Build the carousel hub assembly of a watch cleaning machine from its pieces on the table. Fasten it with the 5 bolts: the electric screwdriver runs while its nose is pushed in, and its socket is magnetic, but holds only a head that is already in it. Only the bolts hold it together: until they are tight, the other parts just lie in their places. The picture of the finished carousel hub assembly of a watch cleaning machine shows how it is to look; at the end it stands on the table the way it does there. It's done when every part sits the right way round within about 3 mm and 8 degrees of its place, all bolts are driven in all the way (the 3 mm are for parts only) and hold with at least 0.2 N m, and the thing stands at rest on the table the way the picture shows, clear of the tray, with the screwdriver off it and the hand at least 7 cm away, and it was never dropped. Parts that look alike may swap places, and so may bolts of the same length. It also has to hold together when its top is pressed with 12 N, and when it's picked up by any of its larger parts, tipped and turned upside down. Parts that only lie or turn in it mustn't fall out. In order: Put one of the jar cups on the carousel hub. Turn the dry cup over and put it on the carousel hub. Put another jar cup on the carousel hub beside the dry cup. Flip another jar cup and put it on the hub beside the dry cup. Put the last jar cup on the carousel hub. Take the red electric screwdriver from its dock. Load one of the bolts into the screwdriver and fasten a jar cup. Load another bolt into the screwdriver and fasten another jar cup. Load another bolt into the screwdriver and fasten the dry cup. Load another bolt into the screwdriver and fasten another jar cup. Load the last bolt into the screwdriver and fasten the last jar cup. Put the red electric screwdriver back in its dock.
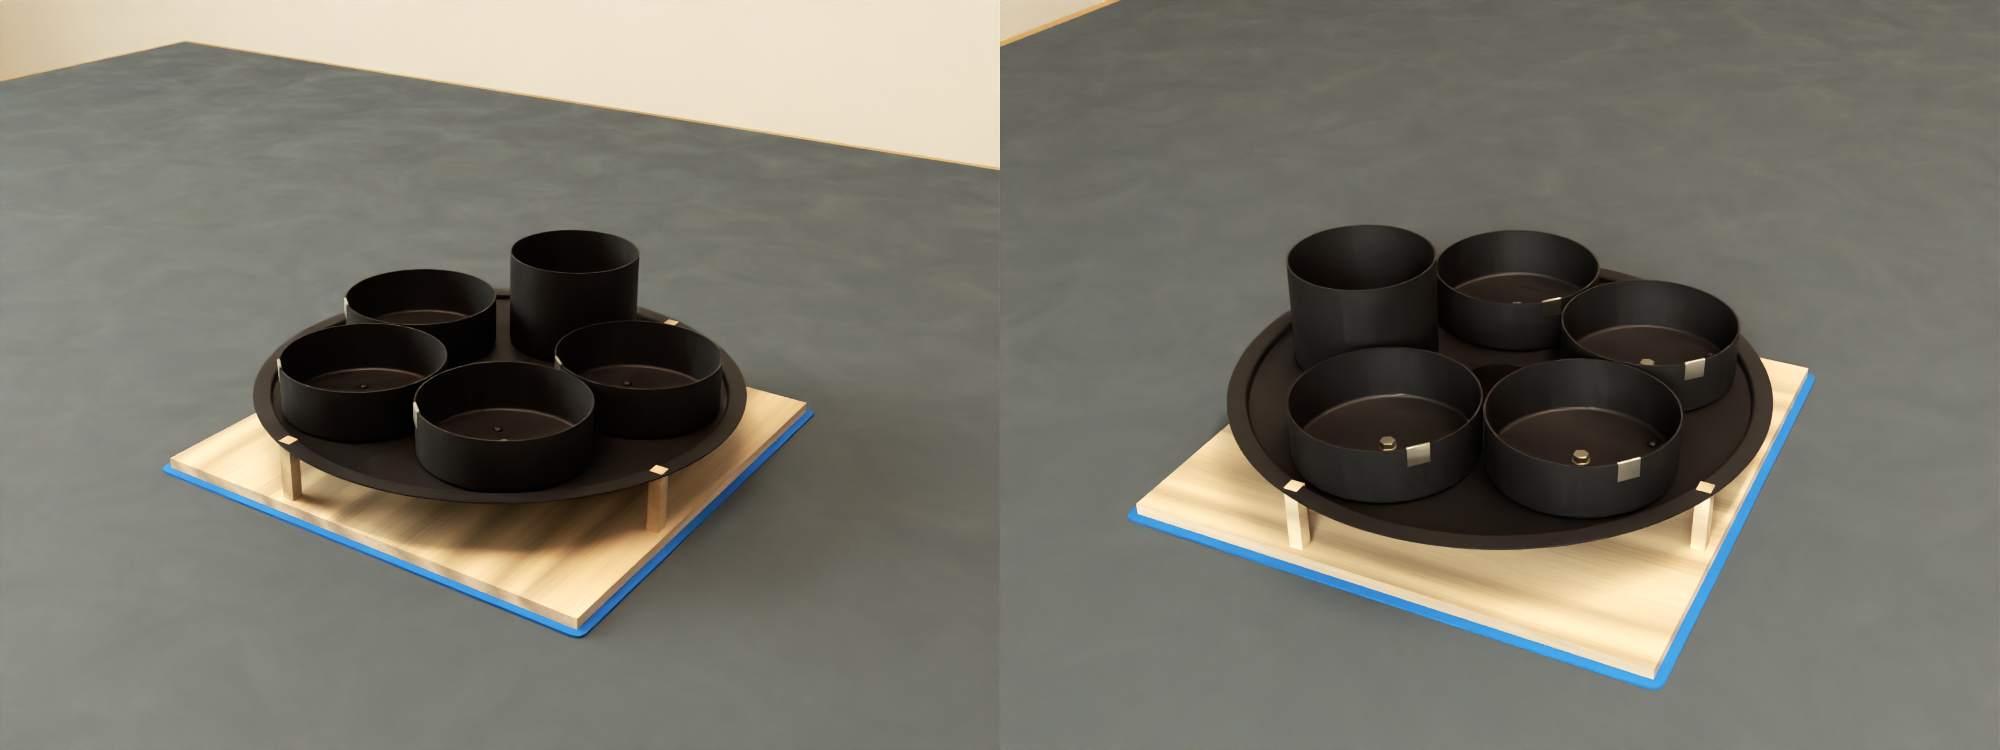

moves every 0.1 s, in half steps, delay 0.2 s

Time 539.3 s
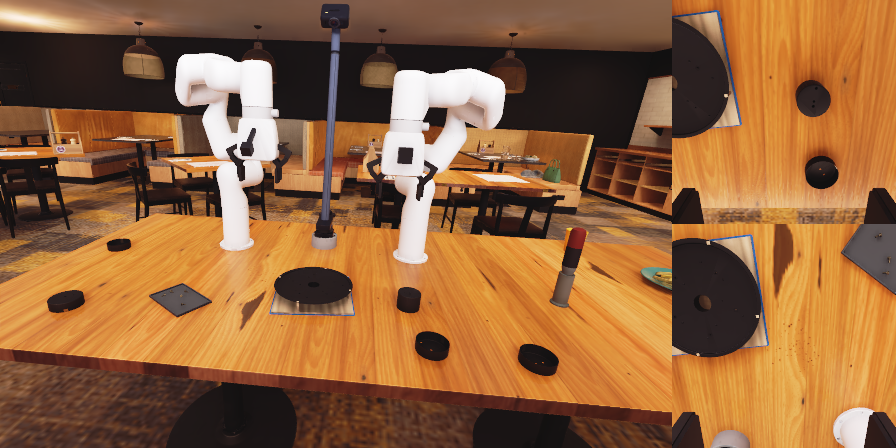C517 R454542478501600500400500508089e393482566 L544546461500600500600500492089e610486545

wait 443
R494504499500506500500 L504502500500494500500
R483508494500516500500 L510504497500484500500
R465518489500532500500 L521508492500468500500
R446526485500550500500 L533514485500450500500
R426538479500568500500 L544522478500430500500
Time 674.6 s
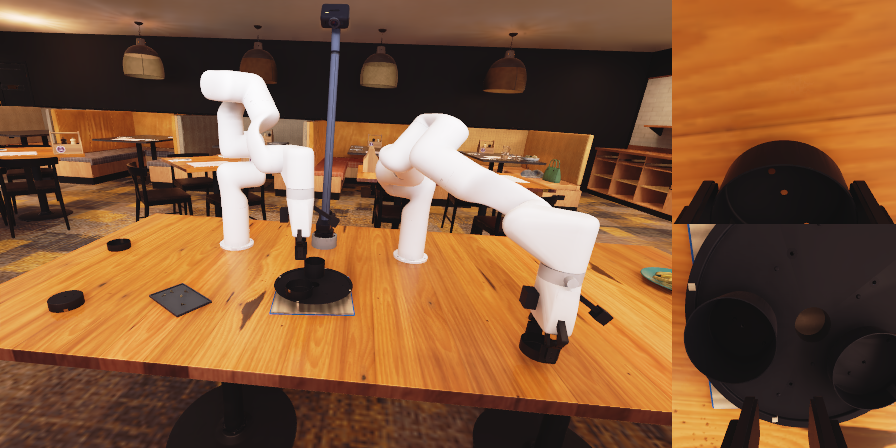C517 R481591476503600497504497400030e420480549 L615608406499600501478500402072e551517485

R409482449500498500540 L426458545500582500500
R407484449500498500540 L423466550500588500500e475444575
R403486451500498502540 L421470554500592500500
R397490458502498502540 L419472554502592500500
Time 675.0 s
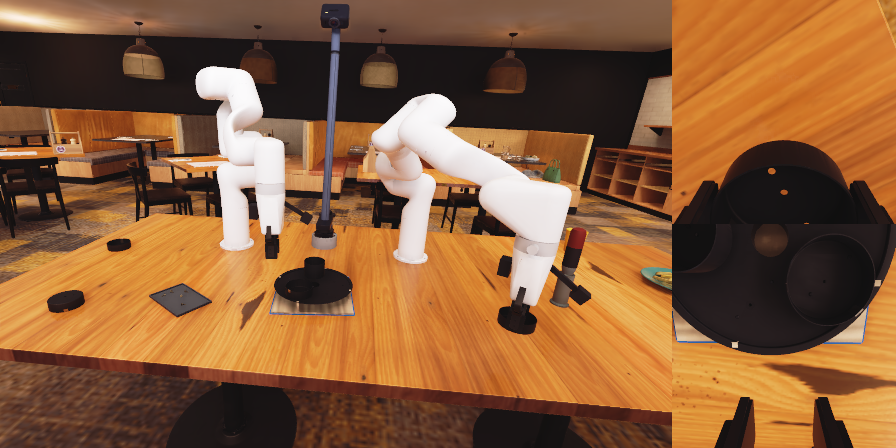C517 R464587466502600498505498400035e416479551 L605598412499600500441499419072e546505498

R400494462500496500500 L419474554502590500500
R398496462 L413476555500592500500e519450587
R400498464500498502500 L413478555500594500500
R404500465502498502500 L415482555500592500500
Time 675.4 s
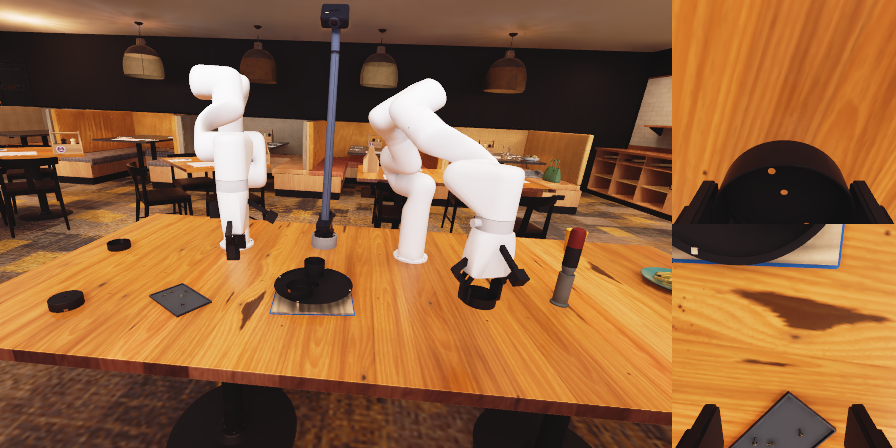C517 R440584455502600498508498400076e414479550 L585591425499600500401499483072e545493516

R403506469 L415484555500590500500e535470573
R395510472500498500500 L409490557502592500500
R393512474 L409492557502592498500
R397514476500496502500 L417496556500590500500
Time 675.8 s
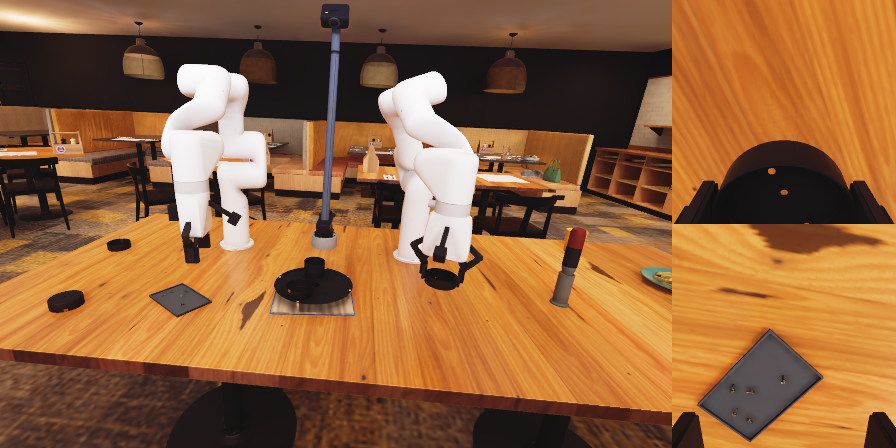C517 R418584447502600499510499400089e413480545 L567587437499600499414499551072e553484534

R398516480 L415498555500590500500
R398520484500498500500 L413500555500592500500
R393524491498498500500 L411502553500594500500
R395524496 L419506552500590500500
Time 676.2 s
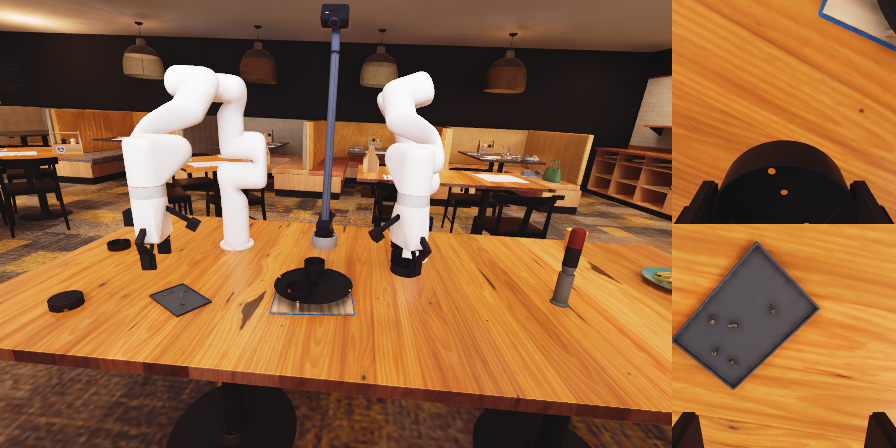C517 R396587442501600500512499401089e412482538 L548586449500600500467500594072e553483547

R391524499500498502500 L413510555500592500500
R396522500 L415512555500590500500e521494514
R398528502500496500500 L415516555500590500500
R392534507 L421522552500588500500
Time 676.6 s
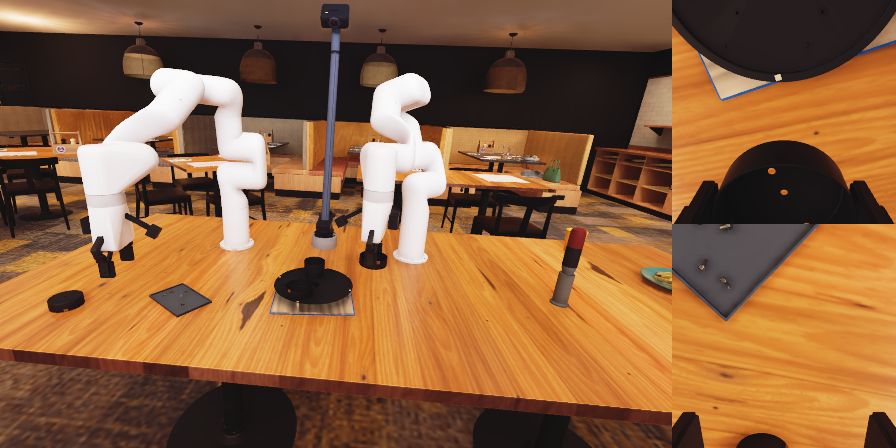C517 R372593441501600499514499401089e409485529 L529587461500600499536501593072e554483555

R404536505500498500500 L432526543500576500500
R410540505500498502500 L449530535500558500500
R428542505 L466526525500538500500
R448542505 L481524514500522500500e515494466
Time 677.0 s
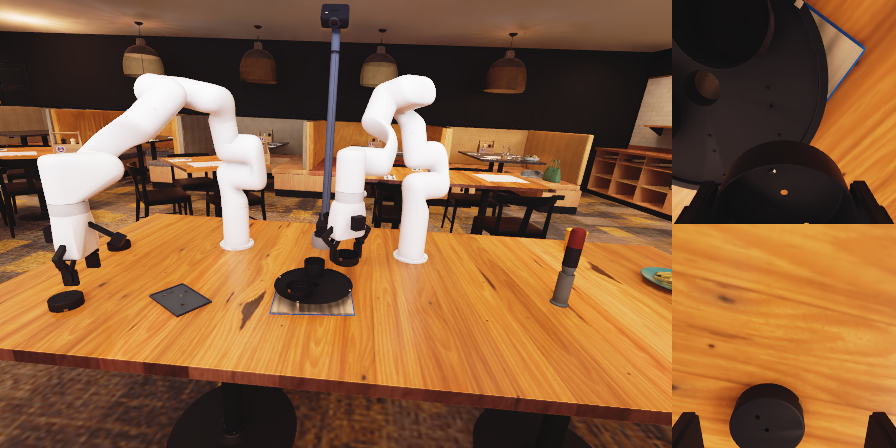C517 R350599441501600500516500401089e403490519 L512592472500600500585500552072e558482554

R472536503498498500500 L492514503500508502500
R488534503
R496522502 L498500500
hold
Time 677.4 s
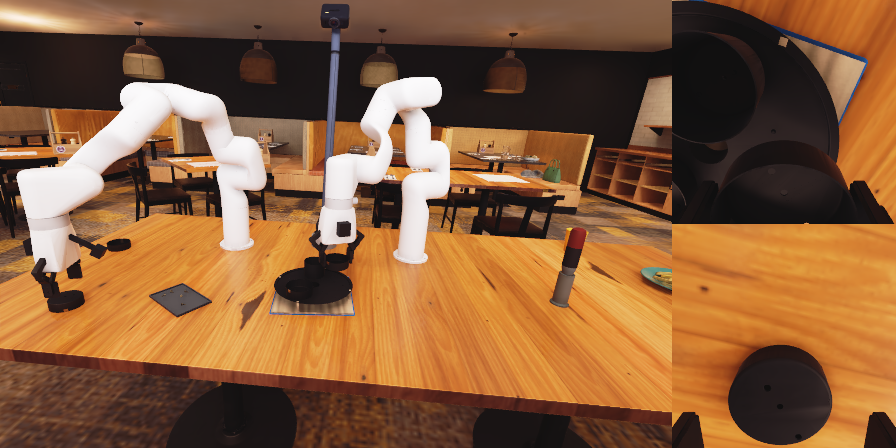C517 R338608443501600500517500402089e398496513 L507597475500600500594500535072e561481548

hold
R502500500
hold
hold
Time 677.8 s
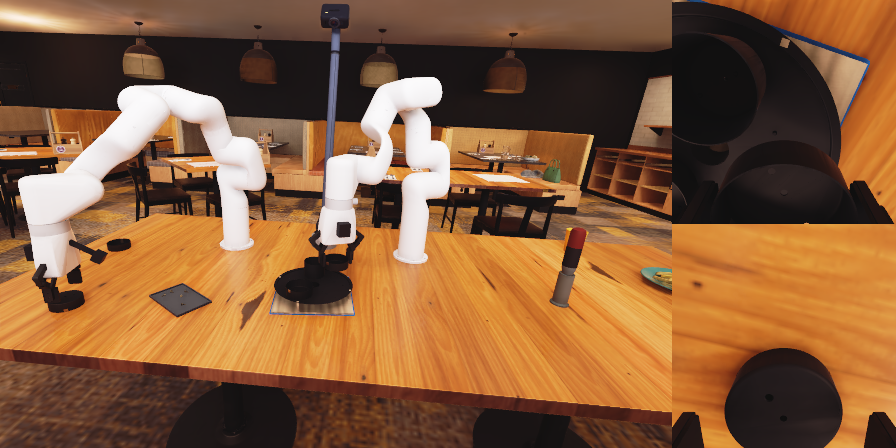C517 R337611443501600500517499402089e397497512 L507597475500600500594501535072e561481548

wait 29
L500504500
L500512500500502500500
L502522502
L500532502498502500500e512498459
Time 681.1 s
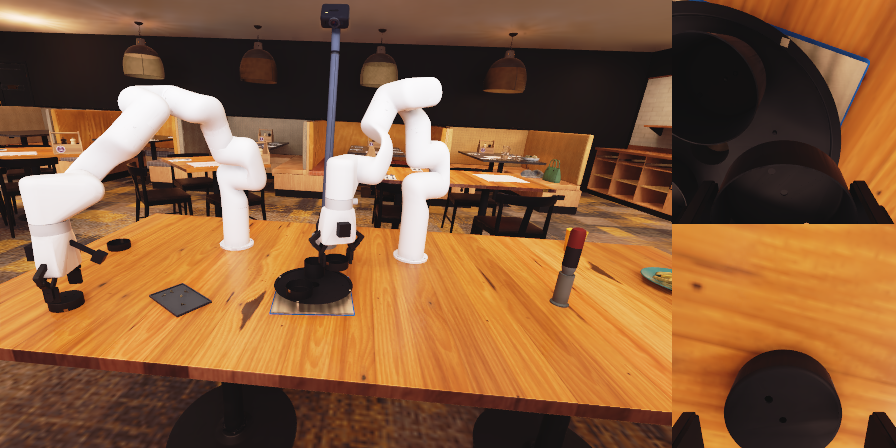C517 R337611443501600500517499402089e397497512 L507597475500600500594500535072e561481547

L498536502
L496532498
L496530498
L498522496
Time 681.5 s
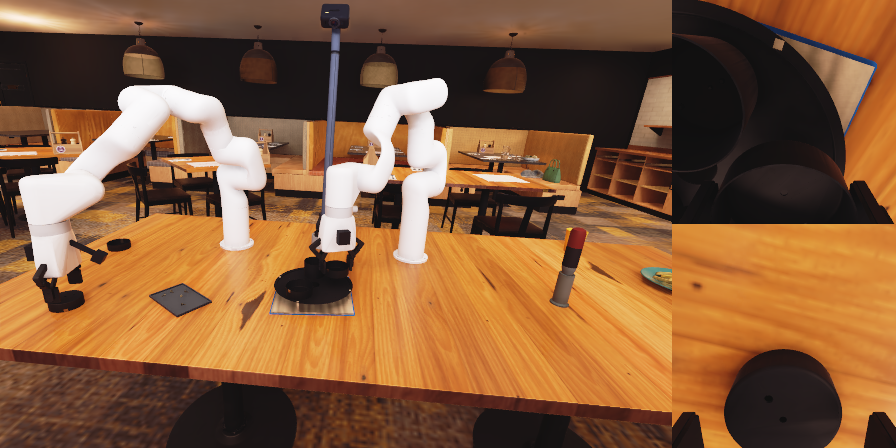C517 R337611443501600500517499402089e397497512 L507603476500600500594500534072e563480540

L500512496
L498506498
L500504500
L500502502
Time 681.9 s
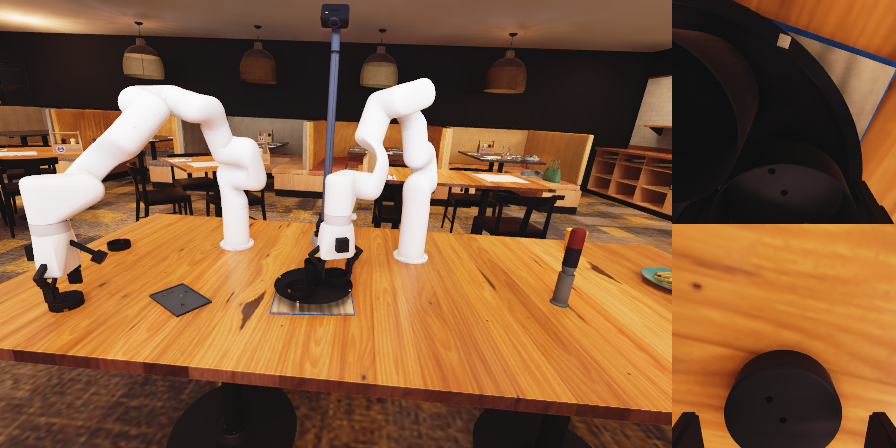C517 R337611443501600500517499402089e397497512 L507608475500600499594500534072e555482542

L500502502
L498502500
hold
L500502498
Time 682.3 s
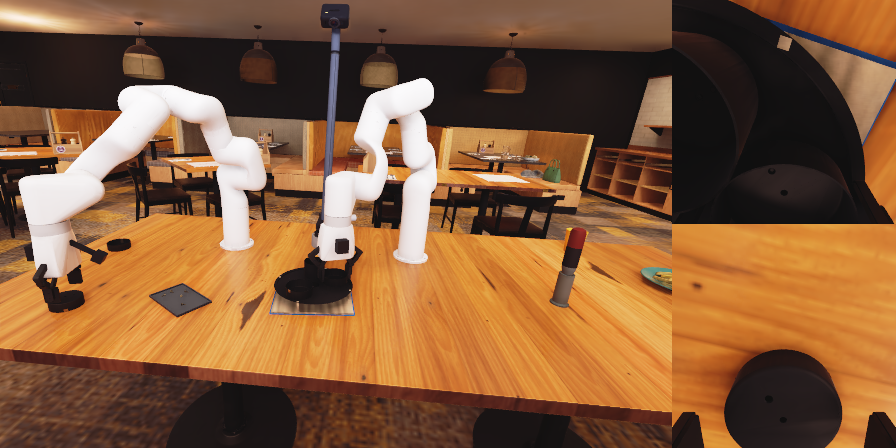C517 R337611443501600500517499402089e397497512 L507609476500600499594501533072e554483542

L502502500
hold
L502502502
hold
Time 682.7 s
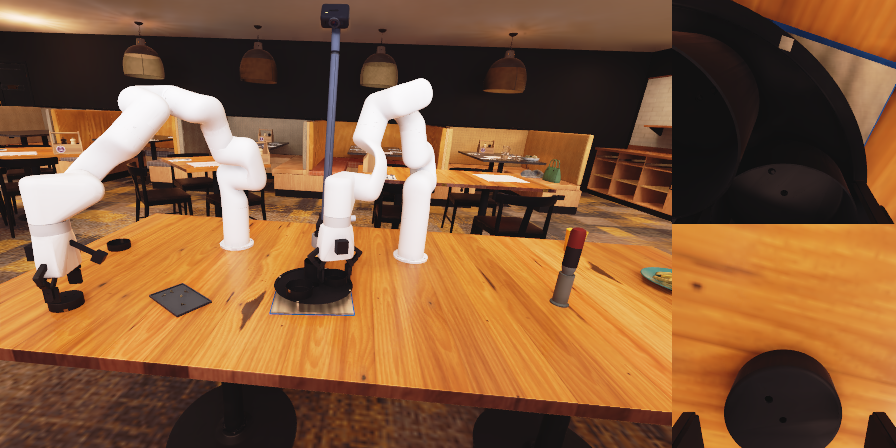C517 R337611443501600500517499402089e397497512 L507609475500600499594500534072e553483543

L498500500
L500500500
hold
L502502500
L502504500
hold
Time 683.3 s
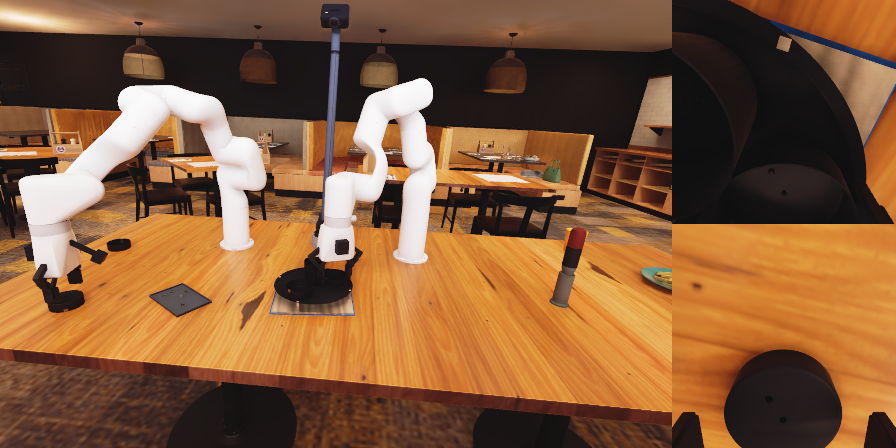C517 R337611443501600500517499402089e397497512 L507610476500600499594501533072e553483542

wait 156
R500506500
R498514500
R496524500500500502500
R496526500
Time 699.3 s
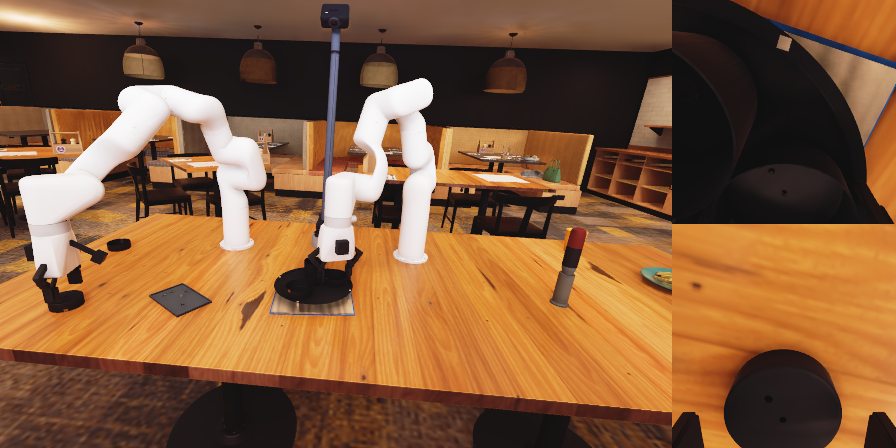C517 R337611443501600499517499402089e397497512 L507610475499600499594501533072e553483542

R498522500
R498512500500500500460 L502504500500500500514
R498504500500500500460
R500500500500500500460
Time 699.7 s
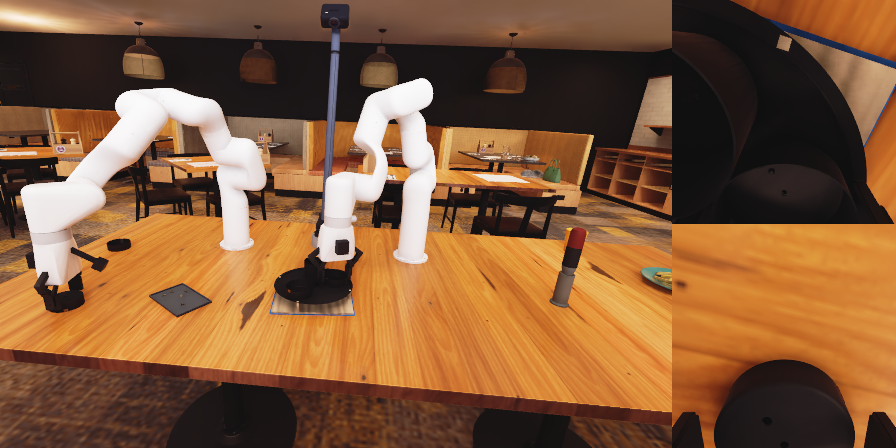C517 R337617443500600500517500402089e397499509 L507610475499600499594501533072e553483542

R498500500500500500460
R500500500500500500460
R500500500500500500490
R500500500500500500490
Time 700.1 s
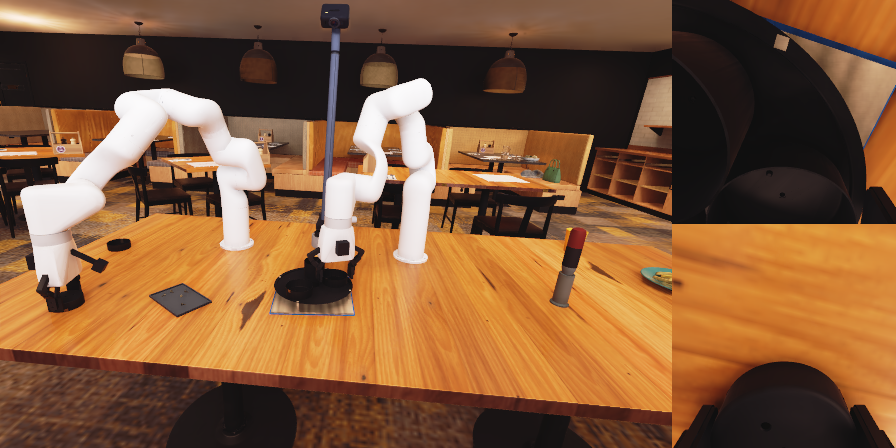C517 R337617443500600500518500402073e396499509 L507610475500600499594501533086e553483542

R500492500500500500490 L498492500
R500484500 L498482500
R502466500 L498468500500496500500
R508454501500502498500 L496456502500492502500
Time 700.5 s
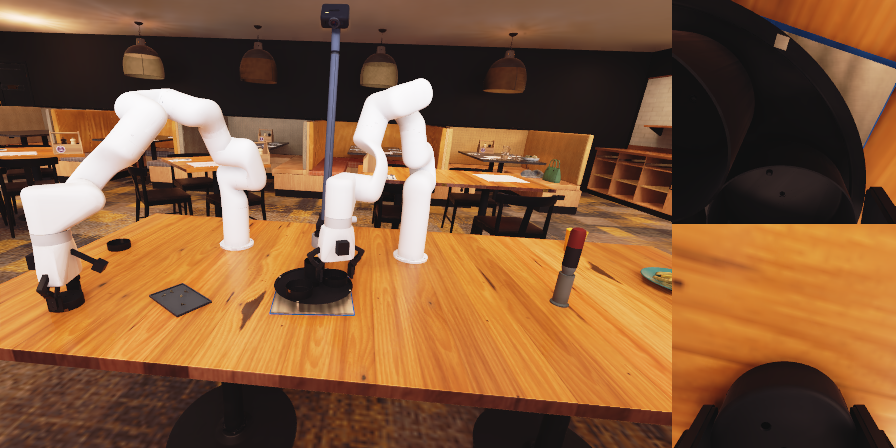C517 R337617443500600500518500402072e396499509 L507610476499600499594501533086e554483542

R522444502499508494500 L488452499501480506500e621490426
R543446506501514488500 L484456498503466512500
R567452507500522480500 L467454495506448520500
R589460503501530472500 L457464492511432525500
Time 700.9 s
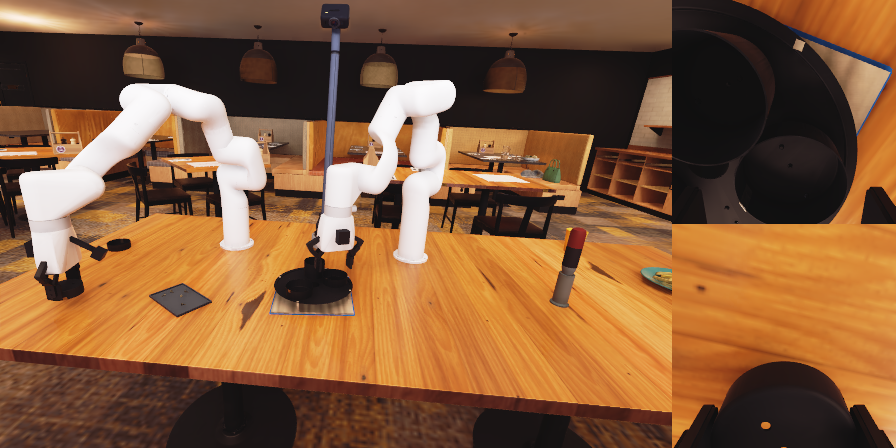C517 R339608443502600499515499401072e398495514 L506601476497600499591503541086e571480533

R603470506505534467500 L453474493517426526500
R612472511507536465500 L453478491521420528500
R610472513507538465500 L449478491523420530500e501502492
R612478511510536463500 L451480491527422529500
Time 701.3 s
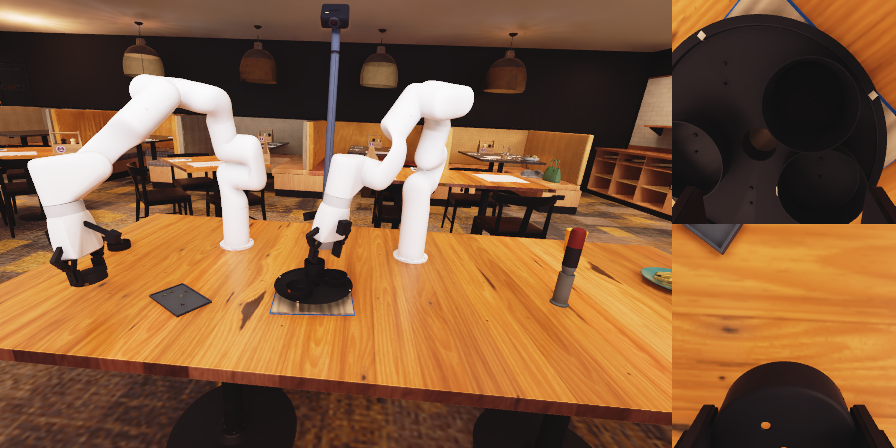C517 R357599445519598498494499400072e402489521 L497594474481598501562511578086e580481529

R609478507513534465500 L455478488533426529500
R609476507515534464500 L451476489537426529500
R611474507517532464500 L452476487541428528500
R613474509519532464500 L454474486543430528500
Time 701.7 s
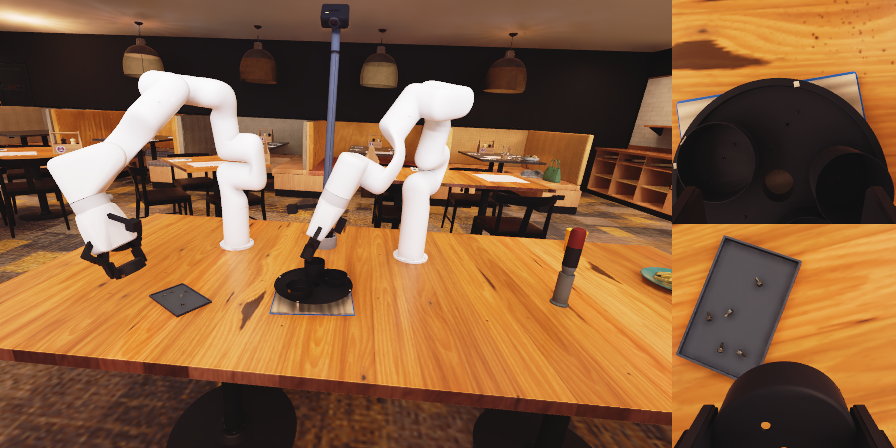C517 R380593447543590496468511406072e404486528 L486589472459591503506499600086e579481528

R611474509521530464500 L460472482547432526500
R611474507521528464500 L462468484551438525500
R617472509524528461500 L474464476557438527500
R614470511525526463500 L487464475559442526500
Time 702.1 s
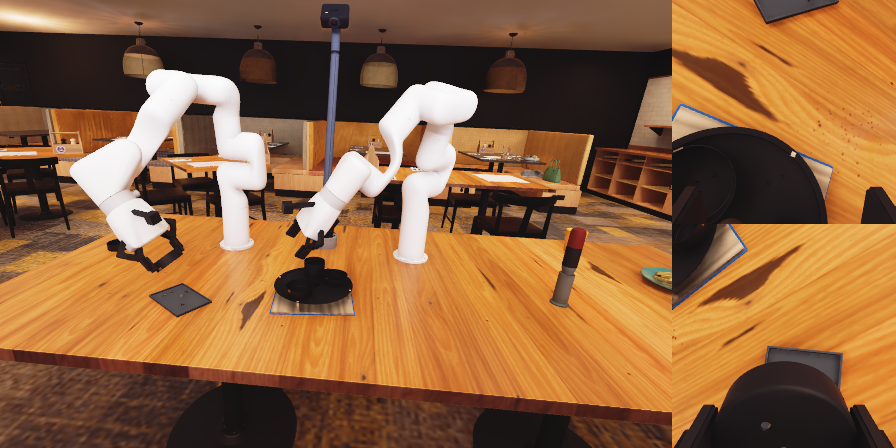C517 R404588449563577495453533419072e406483533 L477583469440580504459464584086e581483522

R614472513527524463500 L505462471563444526500
R610472511529522463500 L524468474565450526500
R610474513531520463500 L536474476569452525500
R607474509530520463500 L542480482571456525500
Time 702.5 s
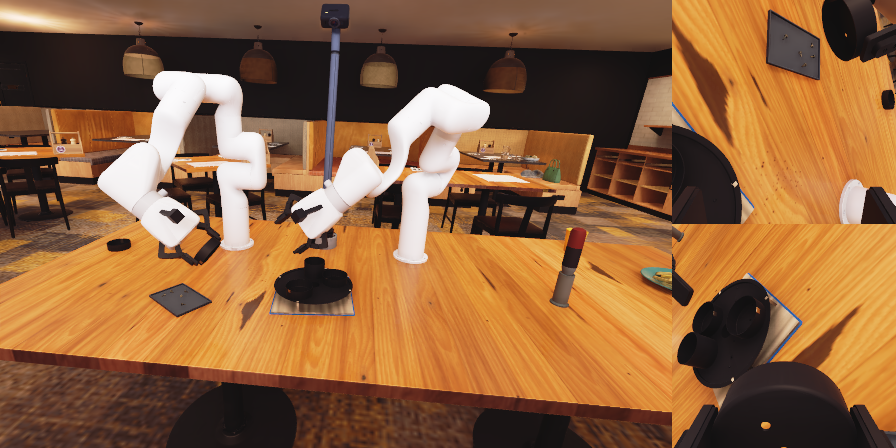C517 R429581451581559493451560437072e408482536 L474575464423564506442427535086e589486515

R607474509532516463500 L543484488571462525500
R607472507532514463500 L547486485575466525500
R607470507533512465500 L547488489577472525500
R609472509535510464500 L551490487581474524500
